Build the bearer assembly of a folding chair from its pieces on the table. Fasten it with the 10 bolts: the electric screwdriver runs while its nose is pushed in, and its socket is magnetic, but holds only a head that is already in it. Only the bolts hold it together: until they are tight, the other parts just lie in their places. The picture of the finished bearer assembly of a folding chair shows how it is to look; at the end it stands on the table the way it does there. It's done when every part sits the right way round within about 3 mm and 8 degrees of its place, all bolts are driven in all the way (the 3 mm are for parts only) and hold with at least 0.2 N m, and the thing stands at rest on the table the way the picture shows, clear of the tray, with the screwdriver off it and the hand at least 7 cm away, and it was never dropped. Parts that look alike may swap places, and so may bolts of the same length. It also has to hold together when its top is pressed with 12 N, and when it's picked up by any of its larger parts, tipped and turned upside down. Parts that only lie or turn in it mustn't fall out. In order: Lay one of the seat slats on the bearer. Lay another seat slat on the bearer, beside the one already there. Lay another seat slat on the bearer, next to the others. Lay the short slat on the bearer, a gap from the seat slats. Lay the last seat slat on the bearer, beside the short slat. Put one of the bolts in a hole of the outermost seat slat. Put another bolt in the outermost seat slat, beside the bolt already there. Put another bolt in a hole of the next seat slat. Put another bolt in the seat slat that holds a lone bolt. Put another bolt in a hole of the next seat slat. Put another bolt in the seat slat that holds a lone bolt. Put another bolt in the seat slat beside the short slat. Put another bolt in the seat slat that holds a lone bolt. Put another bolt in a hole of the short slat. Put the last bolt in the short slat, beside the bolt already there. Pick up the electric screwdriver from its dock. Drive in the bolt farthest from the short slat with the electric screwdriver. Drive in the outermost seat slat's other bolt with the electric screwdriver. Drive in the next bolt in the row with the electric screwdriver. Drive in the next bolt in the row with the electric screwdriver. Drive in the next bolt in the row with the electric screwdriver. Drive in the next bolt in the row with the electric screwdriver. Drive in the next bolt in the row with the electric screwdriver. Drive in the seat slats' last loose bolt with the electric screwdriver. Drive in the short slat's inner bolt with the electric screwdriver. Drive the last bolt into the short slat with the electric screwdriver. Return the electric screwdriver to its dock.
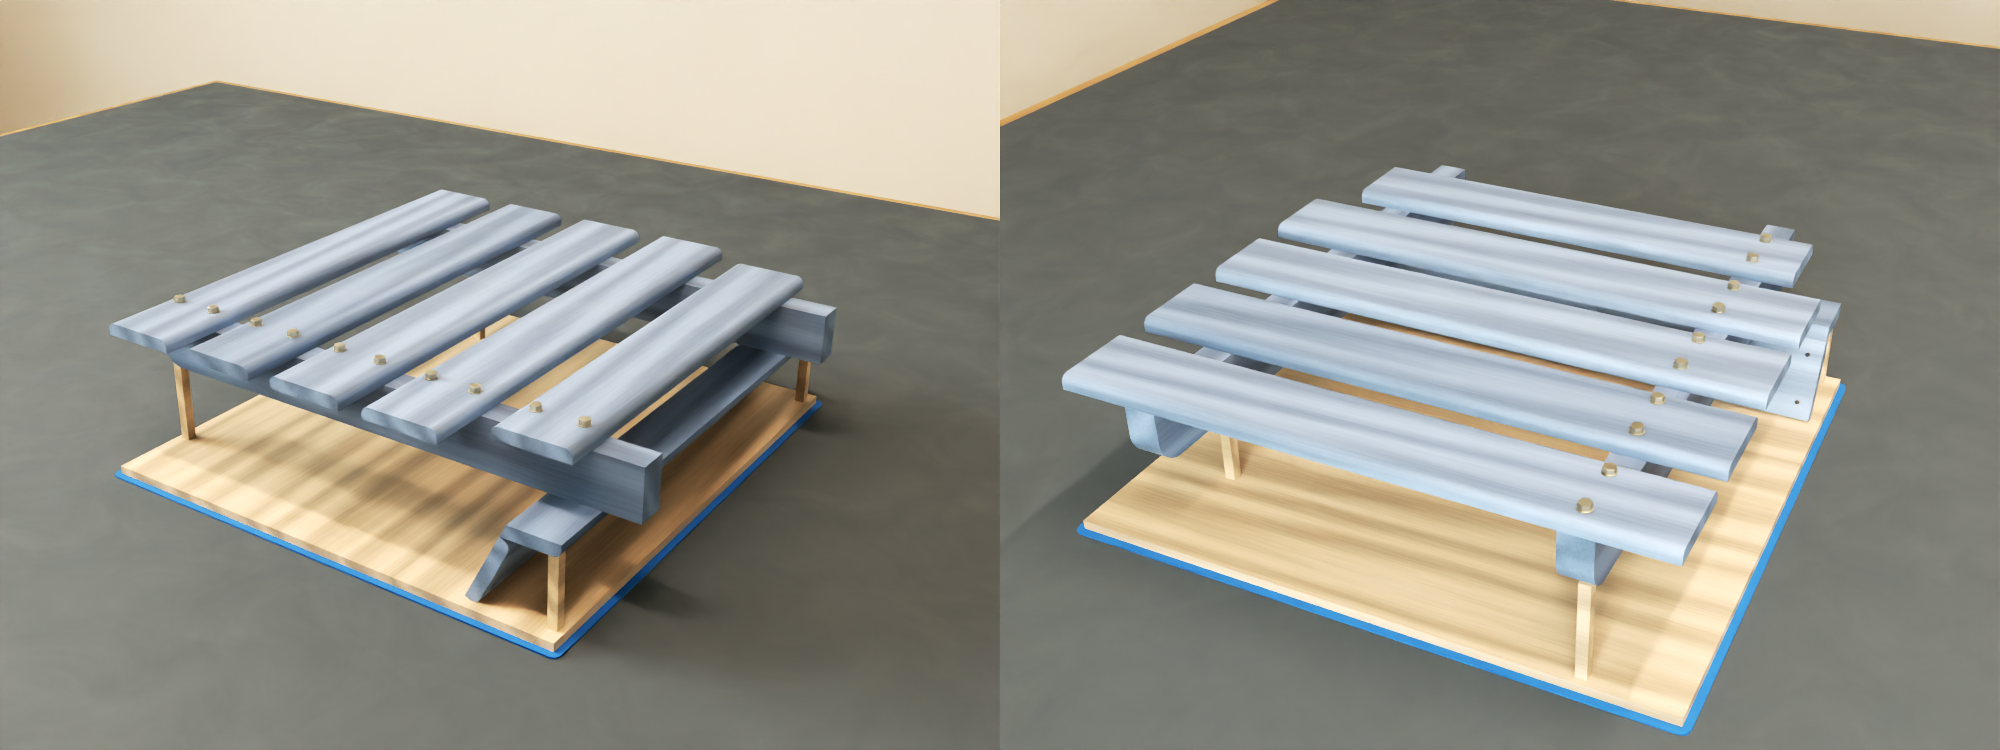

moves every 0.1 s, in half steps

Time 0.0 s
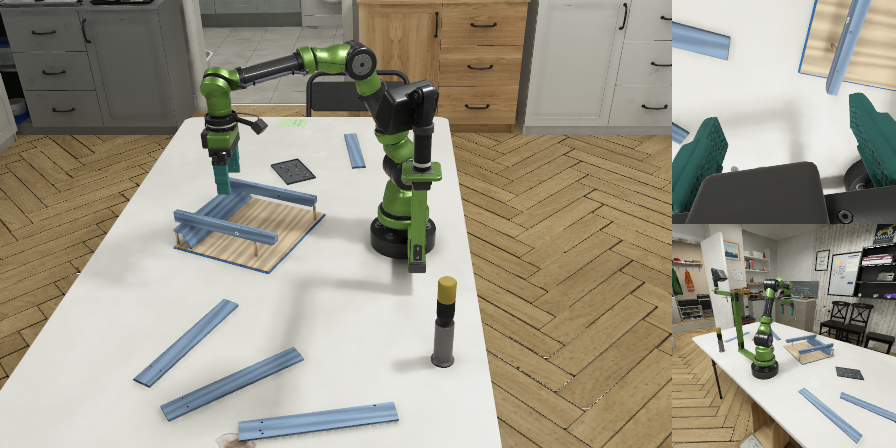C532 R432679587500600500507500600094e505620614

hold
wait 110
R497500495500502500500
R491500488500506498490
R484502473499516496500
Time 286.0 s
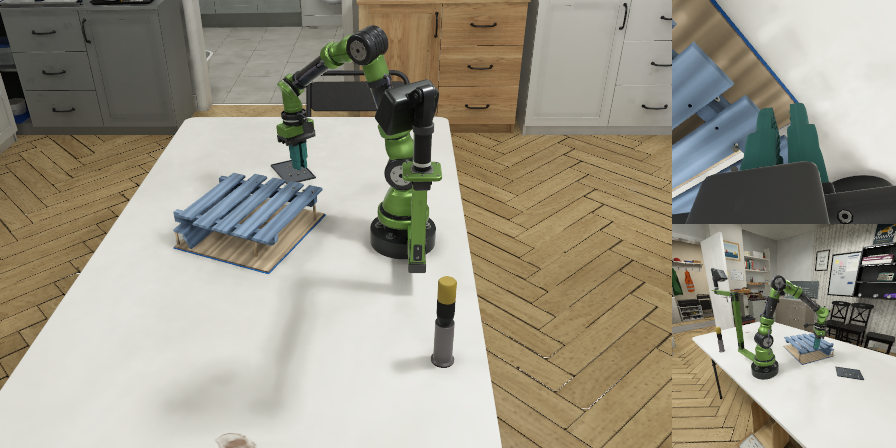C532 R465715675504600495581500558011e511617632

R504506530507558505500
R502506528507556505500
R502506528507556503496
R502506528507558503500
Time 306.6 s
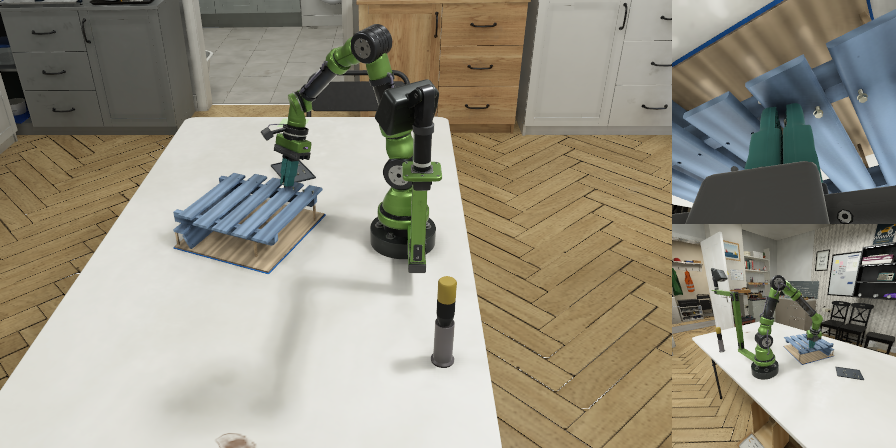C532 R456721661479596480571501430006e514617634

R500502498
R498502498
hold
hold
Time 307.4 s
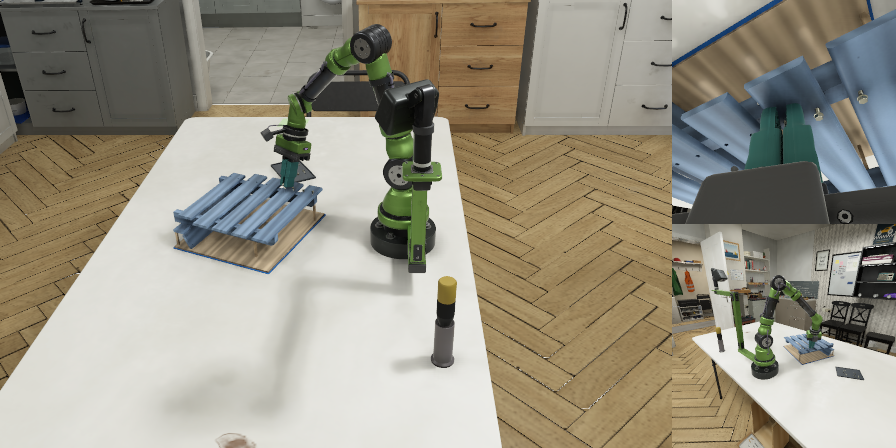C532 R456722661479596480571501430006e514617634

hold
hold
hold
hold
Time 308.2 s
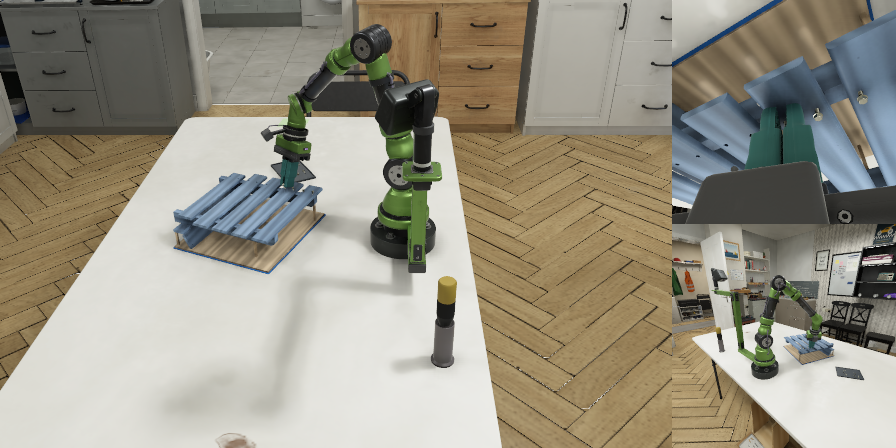C532 R456722661479596480571501430006e514617634

hold
hold
hold
hold
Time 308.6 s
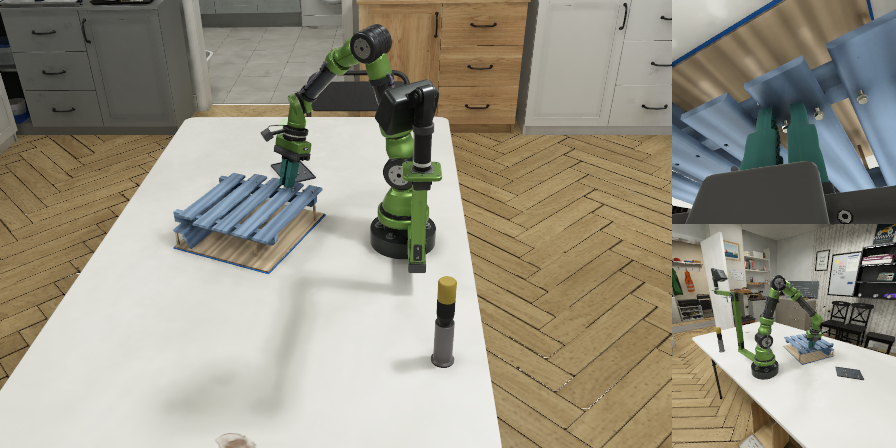C532 R456722661479596480571501430011e514617634

hold
hold
hold
hold
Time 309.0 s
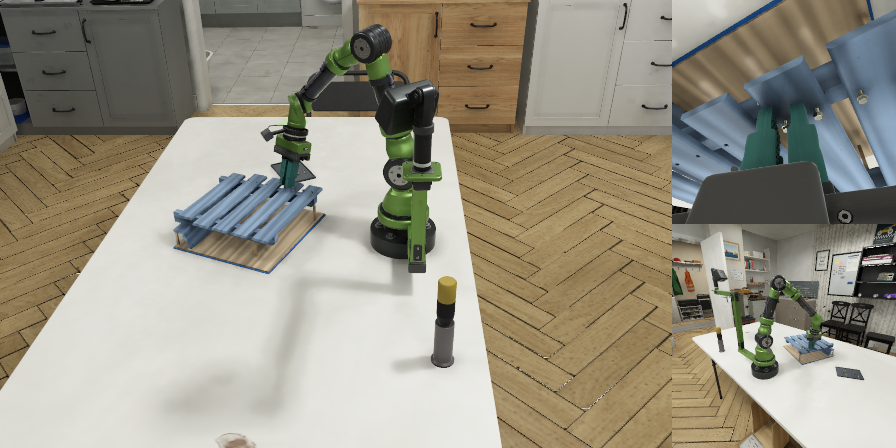C532 R456722661479596480571501430011e514617634

hold
hold
hold
hold
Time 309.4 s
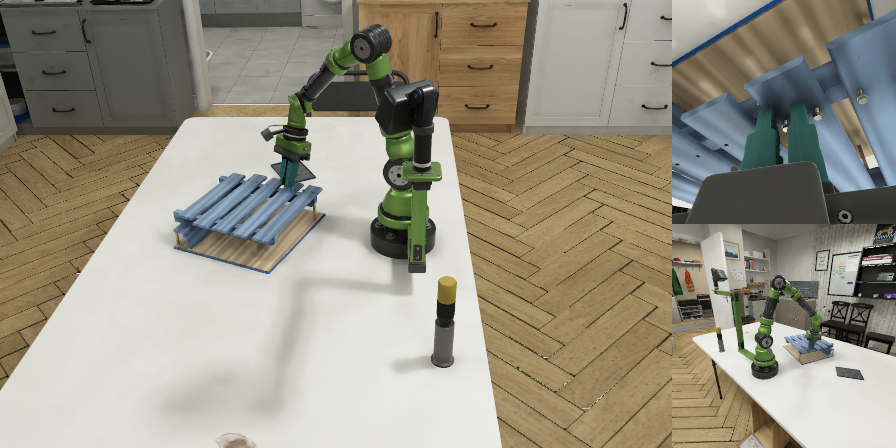C532 R456722661479596480571501430011e514617634

hold
hold
hold
hold
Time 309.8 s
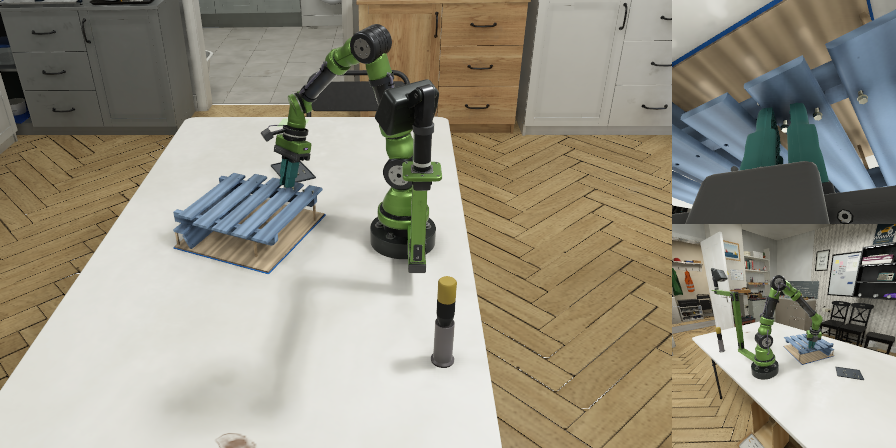C532 R456722661479596480571501430011e514617634

hold
hold
hold
hold
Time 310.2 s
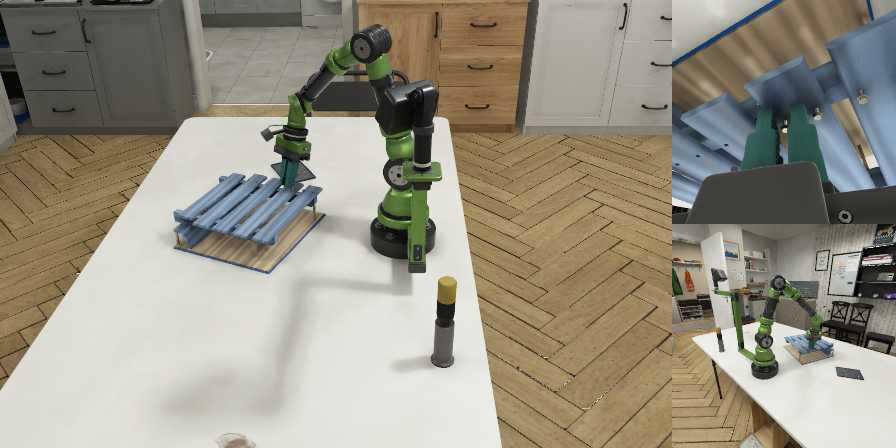C532 R456722661479596480571501430011e514617634

hold
hold
hold
hold
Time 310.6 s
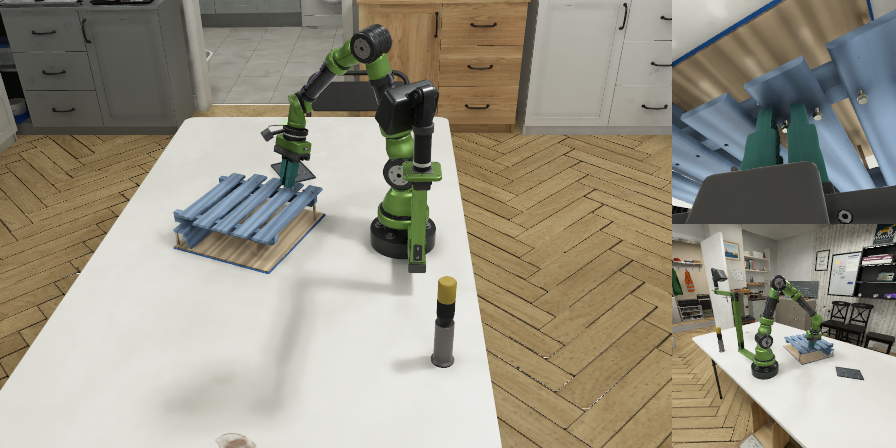C532 R456722661479596480571501430011e514617634

hold
hold
hold
hold
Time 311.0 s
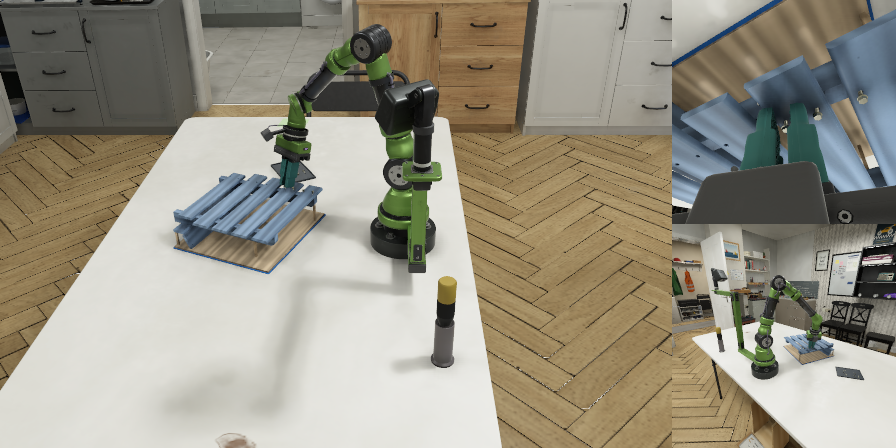C532 R456722661479596480571501430011e514617634

R500498500
R500494500
R504484507502500498500
R508474519509500492500
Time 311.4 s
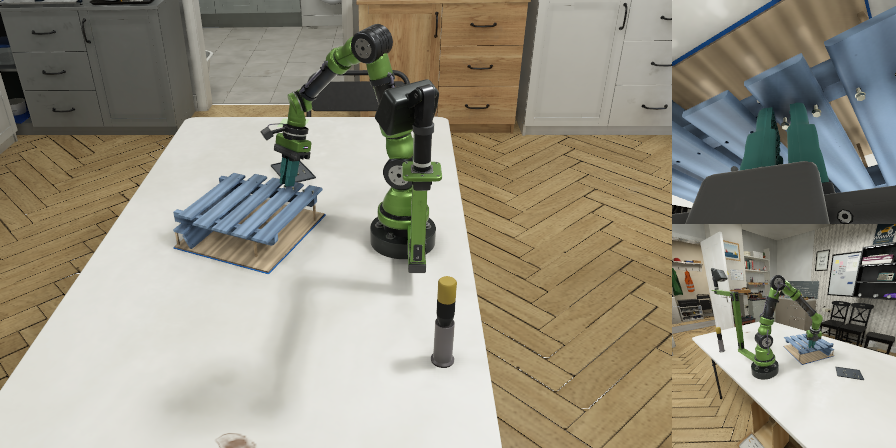C532 R456720661480596480571500430011e514617633

R516470536515498485500
R527476558523498475500
R533486579530498469503
R531500598536498466500
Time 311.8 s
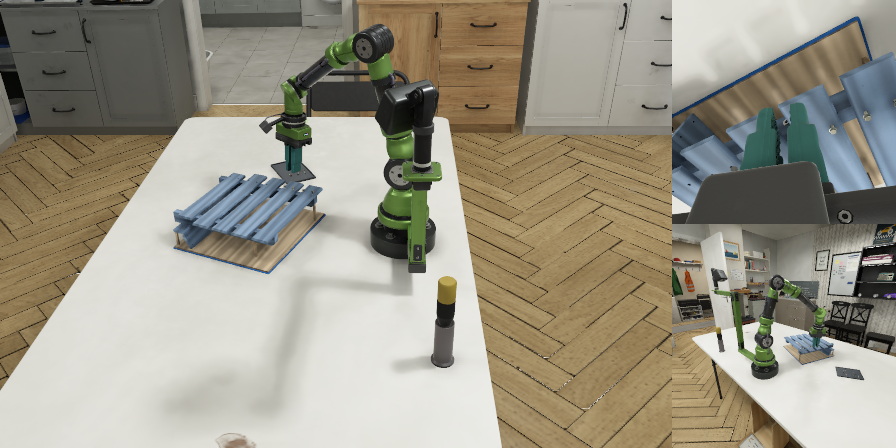C532 R461715673496600496572500431011e514617633

R525514607538498465500
R519524610534498468496
R511530610531498471500
R504530607527498474500
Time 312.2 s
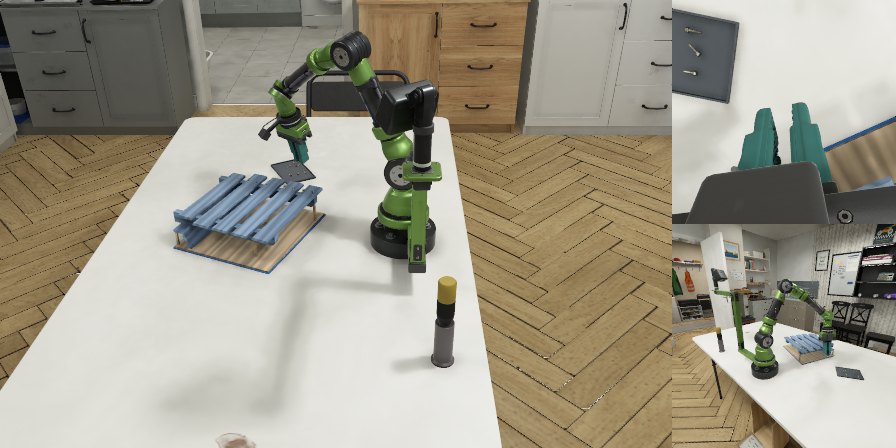C532 R465719697520596521573500432012e500623637

R496530605522496479500
R489532604519496484500
R483534602516496488500
R479538596512496491500
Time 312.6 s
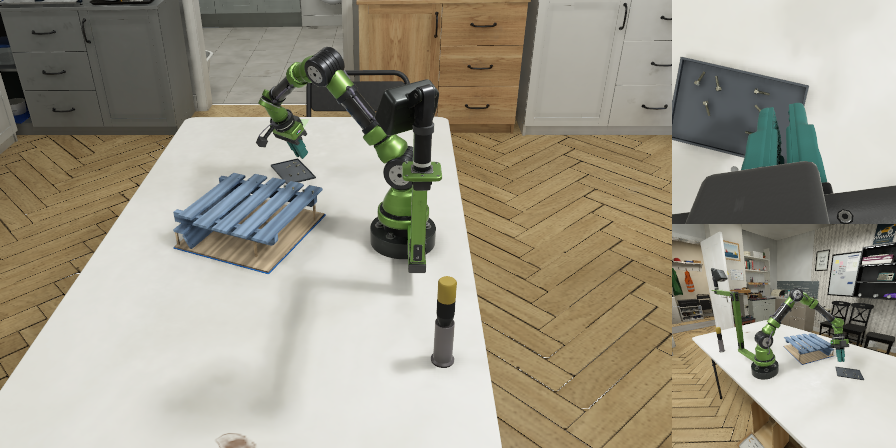C532 R463726719532588535575500433010e485635645

R480540588507498494500
R482540577504498497500
R484536559502498500500
R489528537
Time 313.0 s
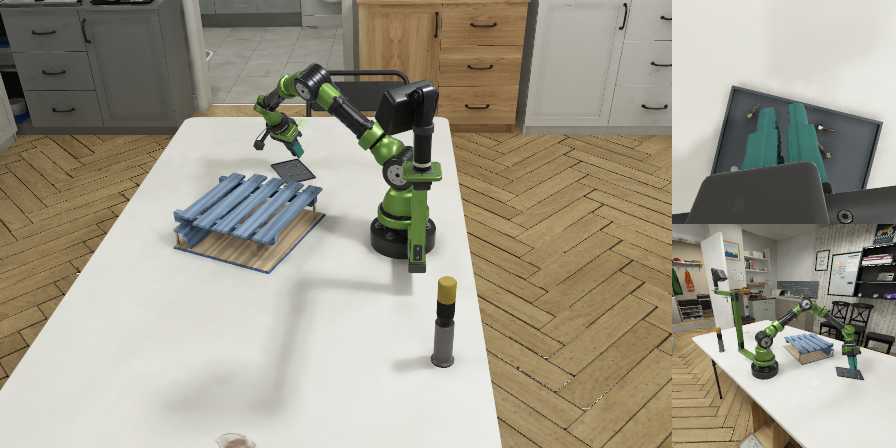C532 R459733735534586538575499434010e477648656

R494518520502498502500
R498508509
hold
hold
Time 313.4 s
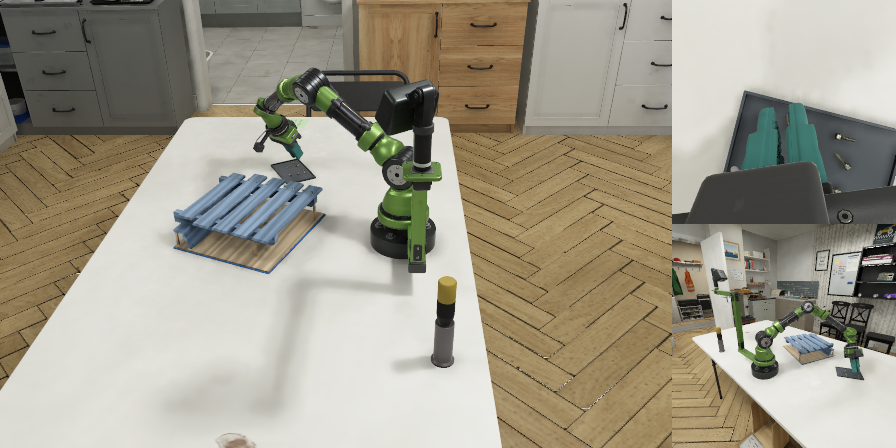C532 R459736738534586539576500435010e477650657

hold
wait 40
R500502500502500498500
R498504500505500495500
R498508502512500489500
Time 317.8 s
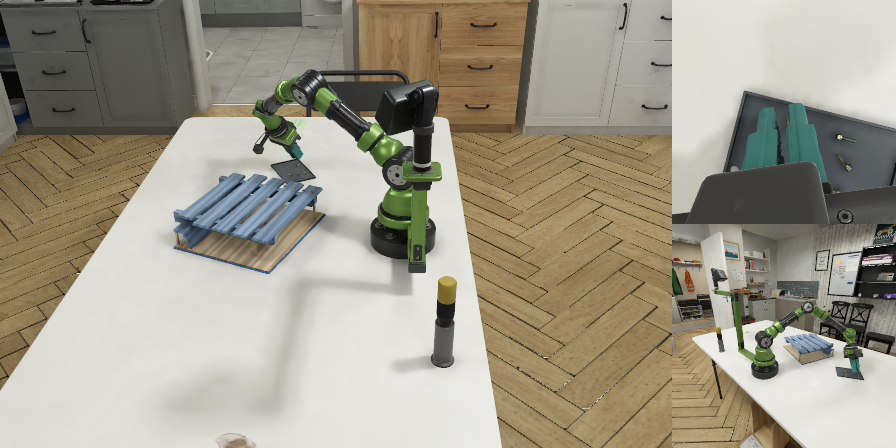C532 R459736738536584542576500435010e476651657

R500514502519498484500
R500518502524498479500e466536473
R500518500522498479500
R500518500517498484500
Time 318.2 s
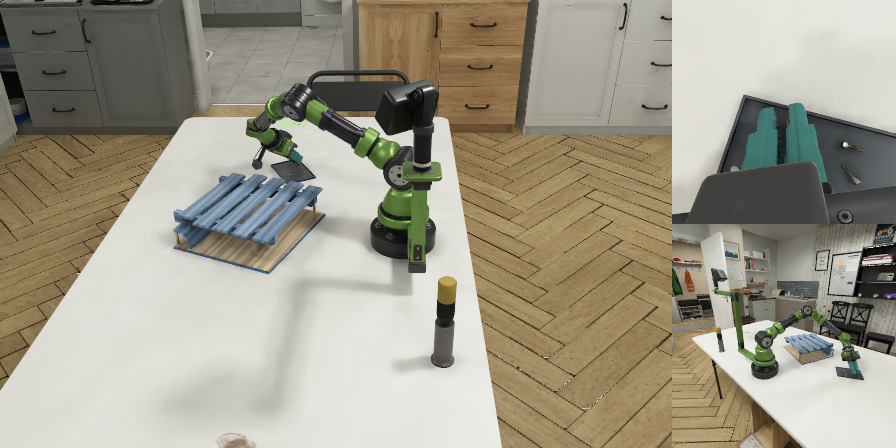C532 R459740738546570554577499436010e469658652

R502514500511500492500
R502512500505500497500
R500506500
hold
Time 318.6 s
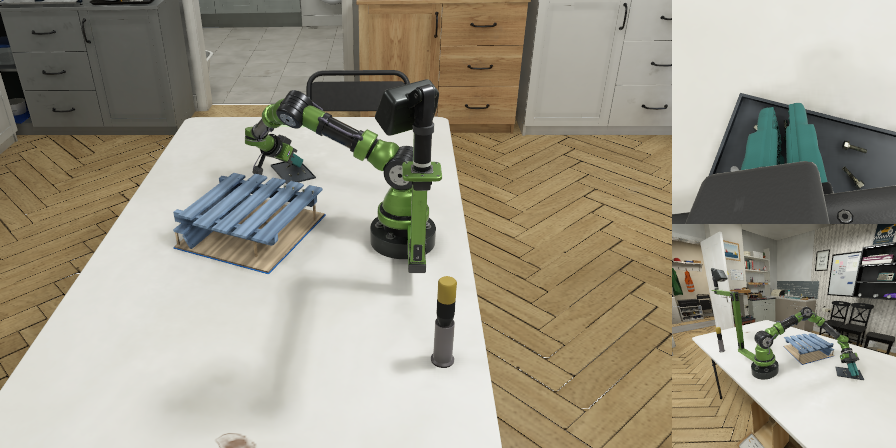C532 R459742738548567557577500436010e466662650

R500500500500500500490
hold
hold
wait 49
R500496500
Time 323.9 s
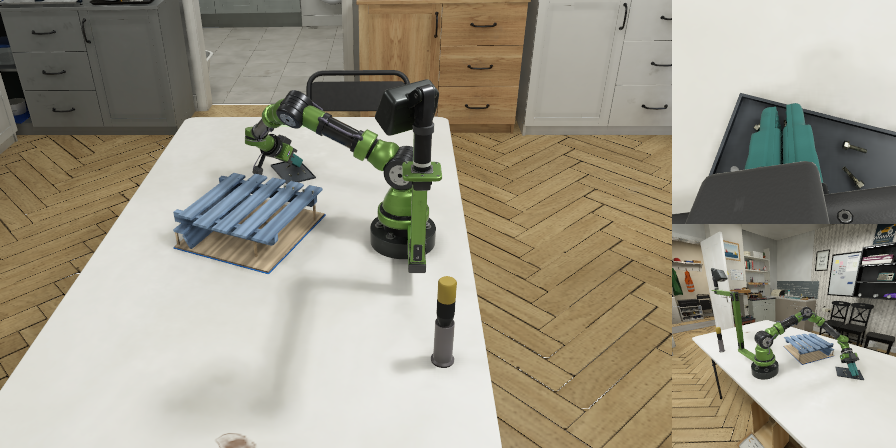C532 R459742738548567557577500436006e466662650

R500490498498500502500
R496478489495498505500
R493464475489494508500
R490454455481490514500
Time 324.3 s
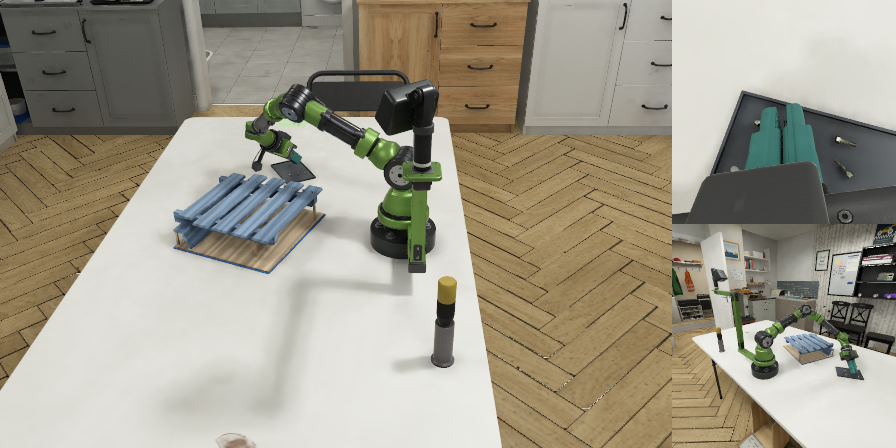C532 R458737736544570556578500438006e469656648

R488448435472488520500
R487446417464484524500
R484450405459482527500
R483456399456482526500
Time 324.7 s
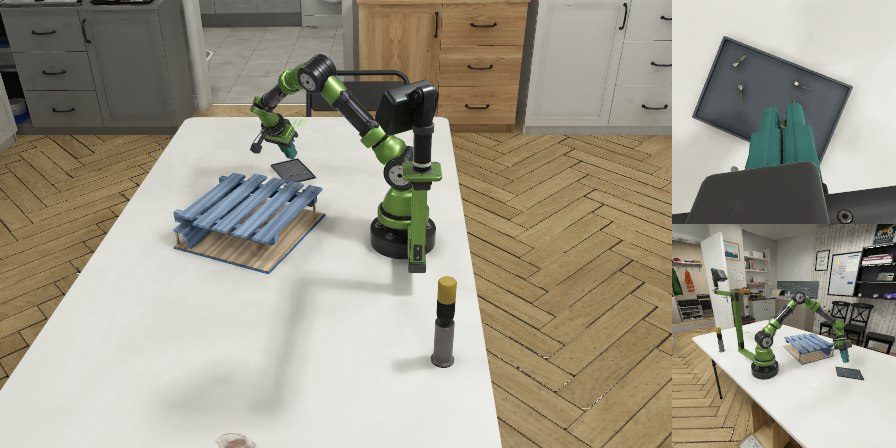C532 R455726719525588540585500447006e484635645

R482460395456482524500
R484464393456482524500
R483468389454480522500
R484476387453480518500
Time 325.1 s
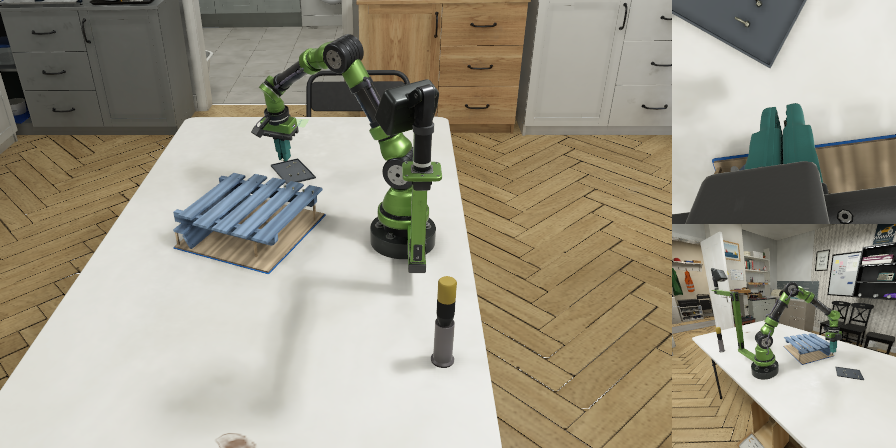C532 R452718696504599512592501460006e499624643

R486484386452482516500
R488492394456484515500
R491502408462486512500
R491510430471488508500
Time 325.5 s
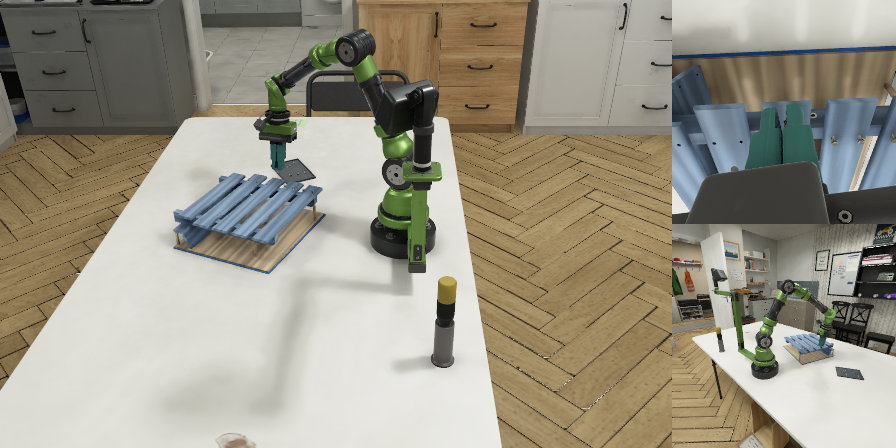C532 R449716674494598481596500472006e505621642

R492514455481492506500
R497512476
hold
hold
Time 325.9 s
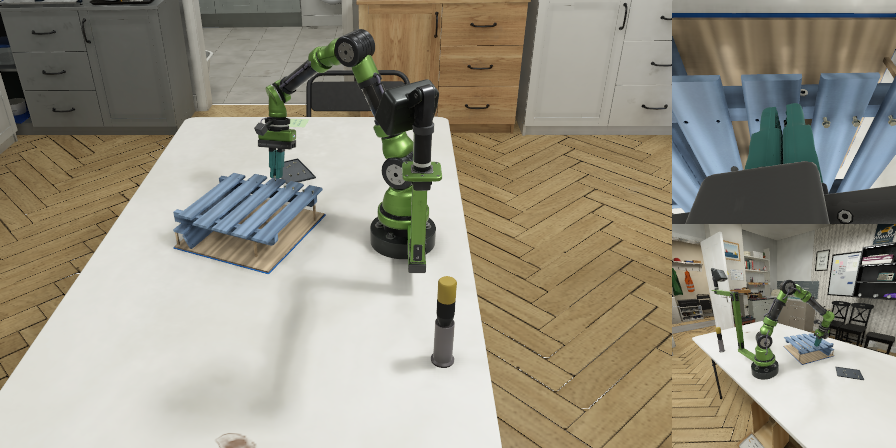C532 R448718667492596472597500475006e504622643

hold
R500500500
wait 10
R500502498
R499504494
R498508490
R498508490
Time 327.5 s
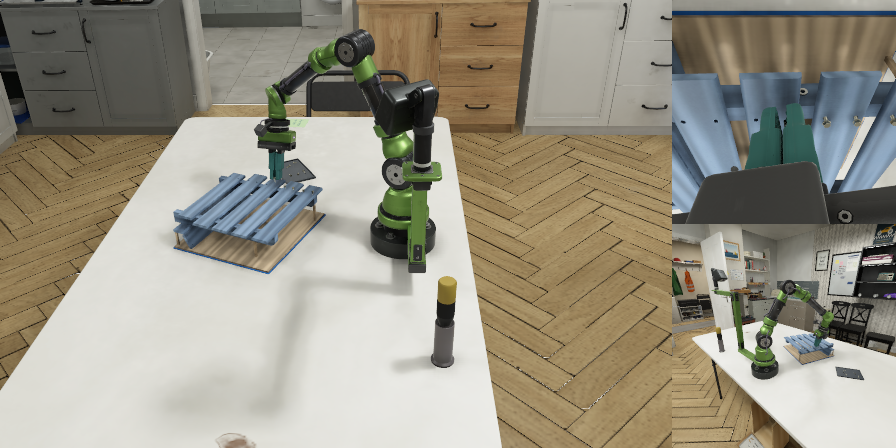C532 R448719666492596472597500475006e504622643

R498506490
R498506492
R499506496
R500506498
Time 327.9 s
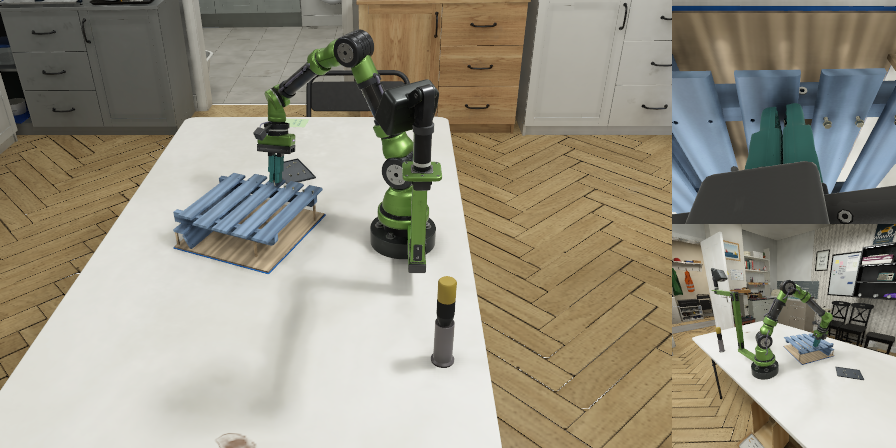C532 R448721665492596472597500475006e504622642

hold
R500502498
hold
R500500498
R500500498
hold
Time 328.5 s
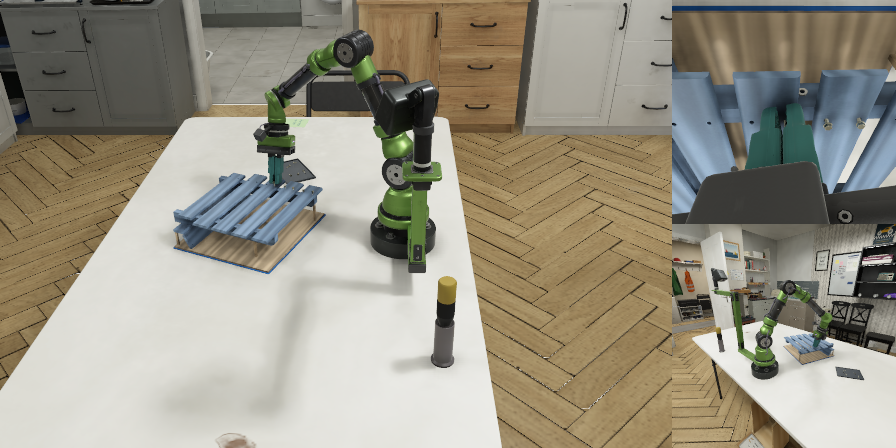C532 R448721665492596473597500475006e504622642

R500502498498500500500
R500502500
hold
hold
hold
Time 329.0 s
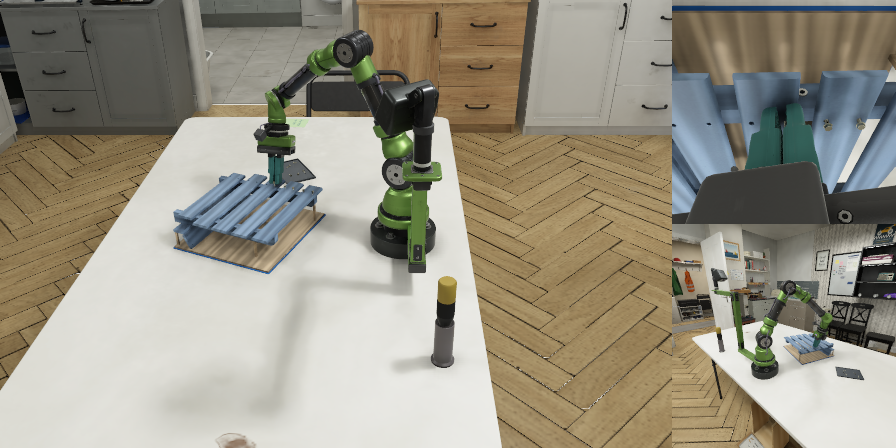C532 R448721665492596472597500475006e503622643

hold
hold
R500502500500500500515
R500500500500500500505
R500500500
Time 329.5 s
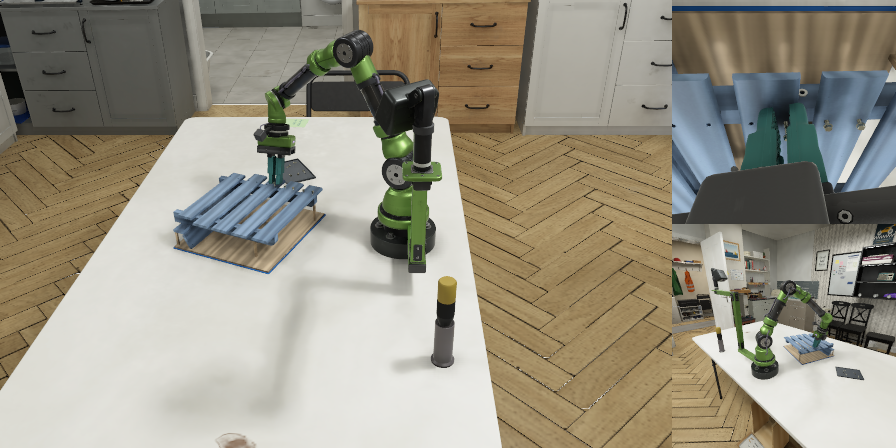C532 R448722665492596472597500475018e503622643

hold
hold
hold
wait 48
R500498500
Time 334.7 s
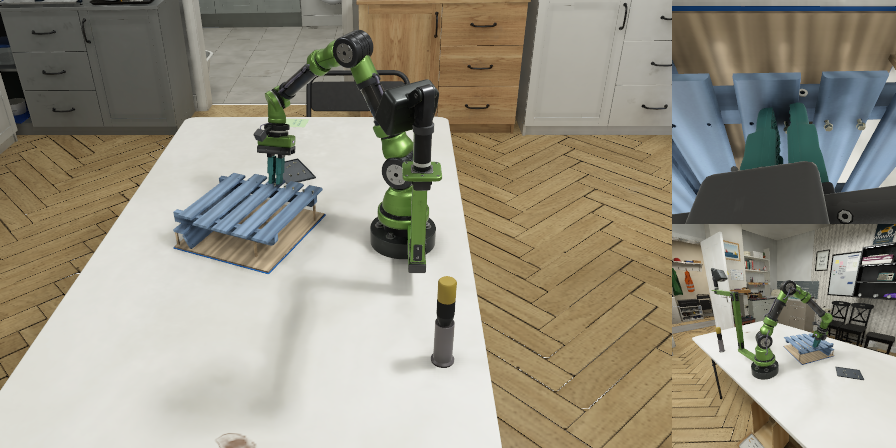C532 R448722665492596472597500475011e503622643

R500494500
R503486504502496500500
R505478513504490499500
R503474526506480499500
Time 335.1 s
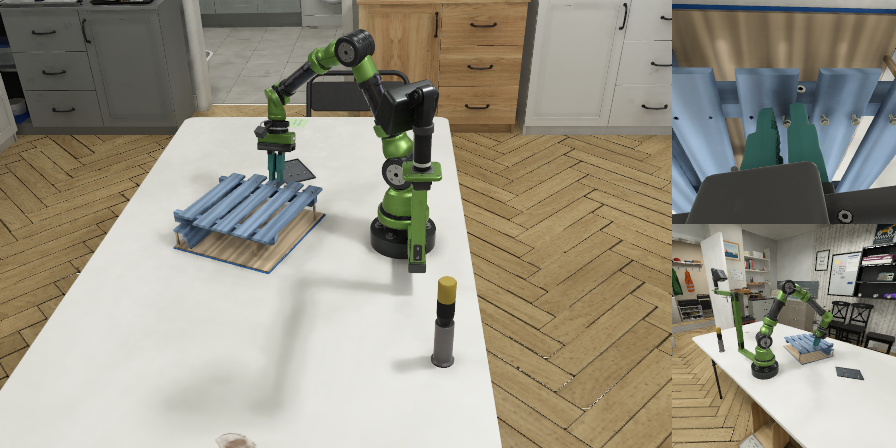C532 R449719666494596473598500478011e505622642

R502474538508468498500
R504480548512458498500
R503490554514450499500
R504496556516446501500
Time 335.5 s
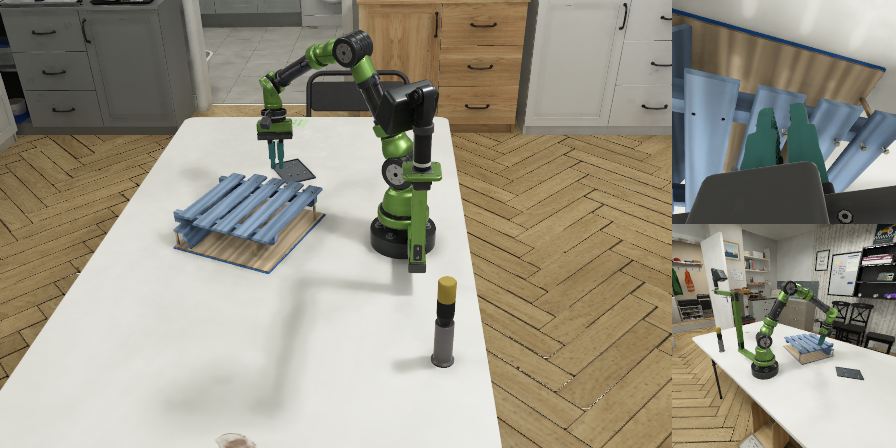C532 R449714676501598480600500508011e503623644

R504500558517446503500
R502500559515446505503
R500502559514446507500
R498502558514446507500
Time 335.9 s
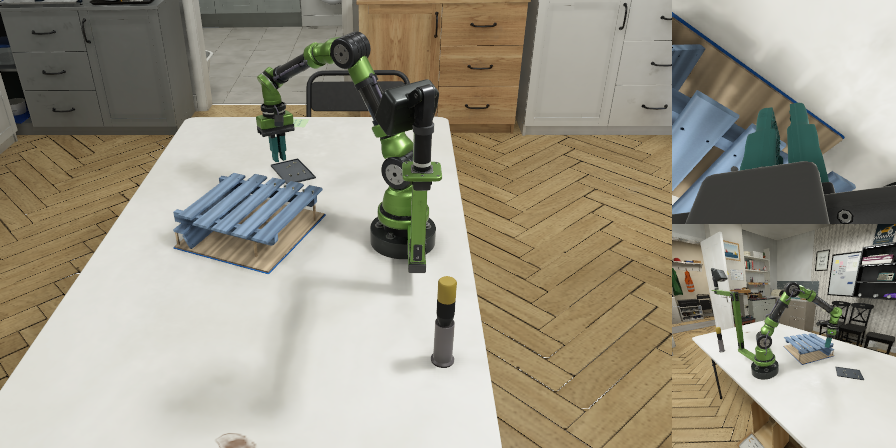C532 R450715688504600492588500547011e502624648

R498504560514444509500
R500504557513444512503
R499506555513446512496
R499506555511446512500
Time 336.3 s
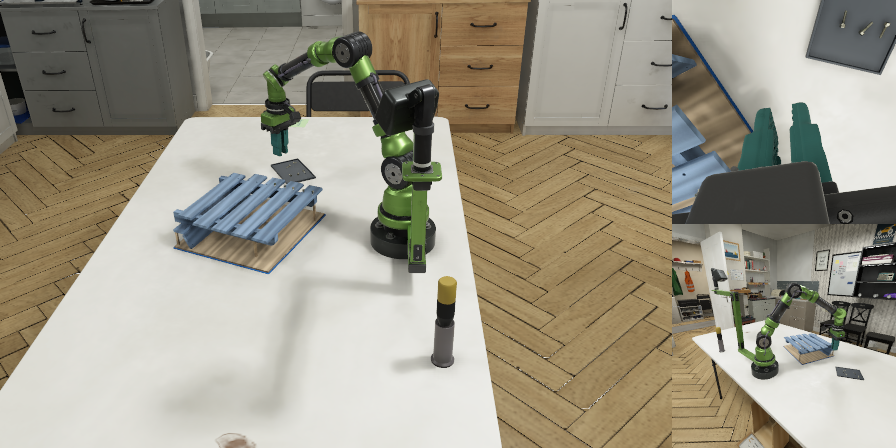C532 R449715701497600502562500578014e503625652

R499508553509446514500e520508535
R499510553507446515506
R499514551505446515500
R500514549503444516500e512518538
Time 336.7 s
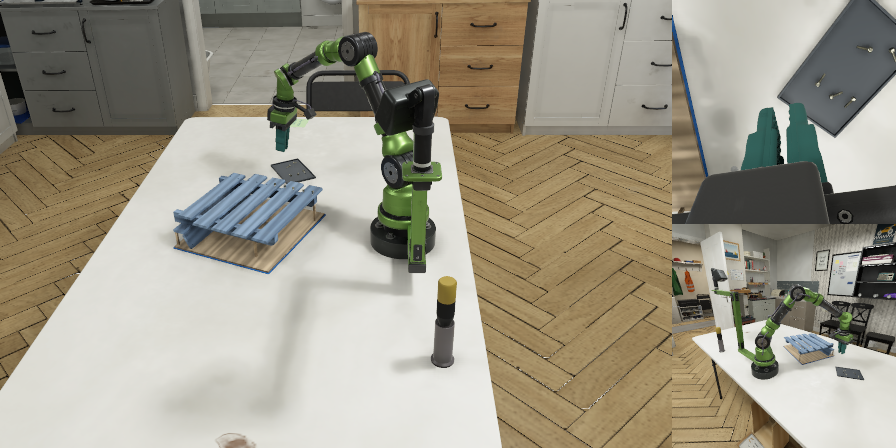C532 R449717711486599504531500595010e507628660

R500514549504444518500e503520534
R500516549502446518500e495526536
R502518547499446516500e490532541
R501520543497444515500e487540546
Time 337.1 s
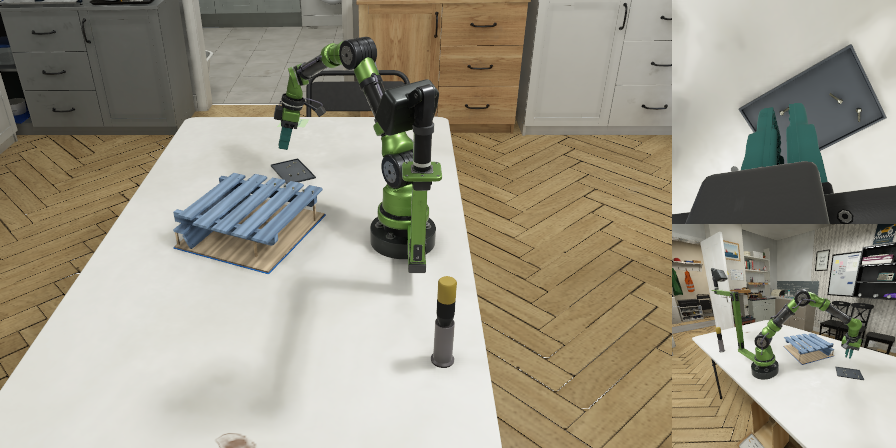C532 R449721722474596497490500600010e506633668

R500522541497444515500e486548548
R502528536495444515500e482558549
R503532532493446516500e478568550
R502536528493448514500e475576548
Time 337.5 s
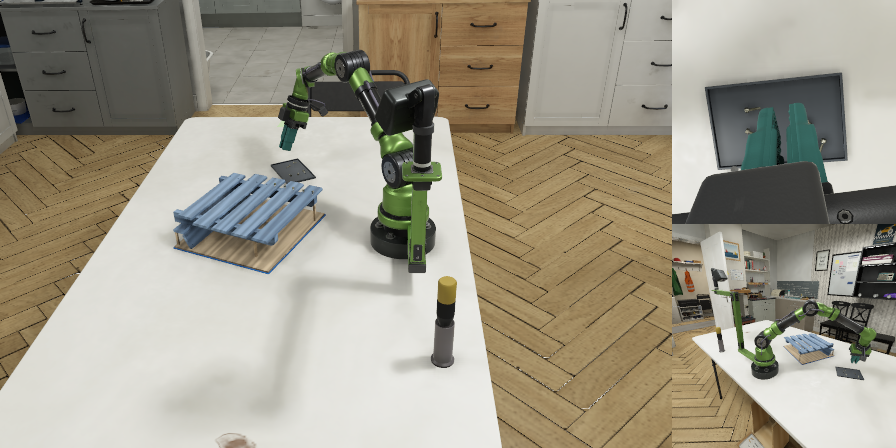C532 R449727731467592479447501585010e502646679

R500538520494454511500
R501538514494464509500
R504530509495478505500
R501518504498488502500
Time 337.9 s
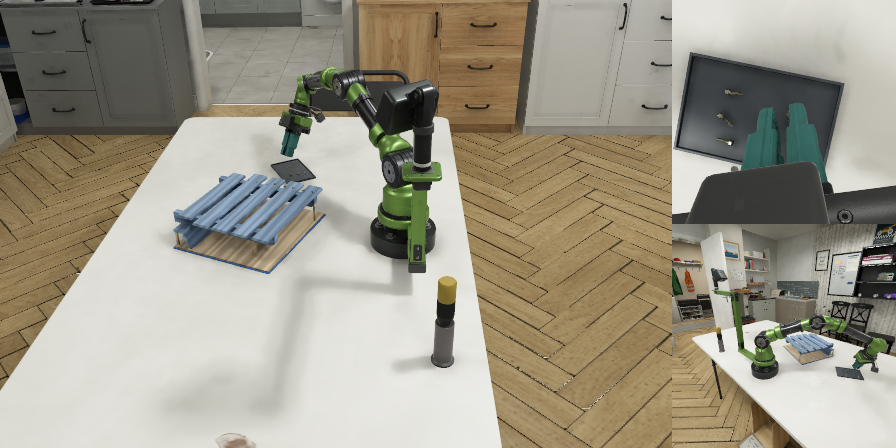C532 R450735734469588465426500567010e500661687

R500508502
hold
R500500500
hold
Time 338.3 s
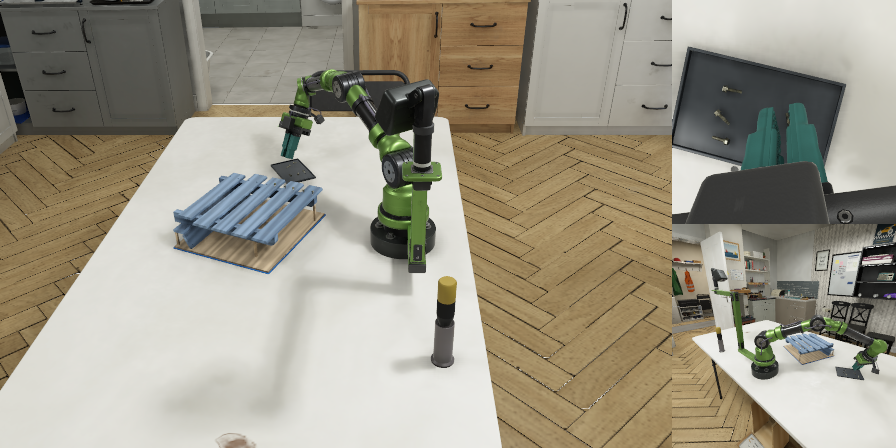C532 R450736734469588465425500566010e500662688

hold
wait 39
R500500500498500500500
R500504500495500505500e497514505
R500508500488500511500
